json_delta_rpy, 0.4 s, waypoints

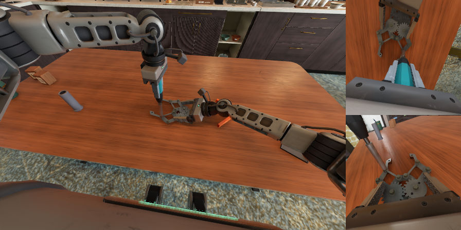R 494 26 793, 21 87 -45, 97 -23 0, 103. L 453 114 939, 0 0 -100, -99 13 0, 30. Base. Head 8 52. Camera 113 10 1240, 61 8 -79, 14 -99 0

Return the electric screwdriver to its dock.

{"right": {"position": {"x": -3.2, "y": -3.5, "z": -17.9}, "rotation": {"roll": -2.3, "pitch": 0.9, "yaw": 0.7}}, "left": {"position": {"x": 2.3, "y": -1.7, "z": 14.0}, "rotation": {"roll": 0.5, "pitch": 0.2, "yaw": -0.2}, "grip": 0.18}, "base": {"forward": -0.1, "left": 0.0, "turn_left": 0.0}, "head": {"pan": 0.0, "tilt": -0.1}}
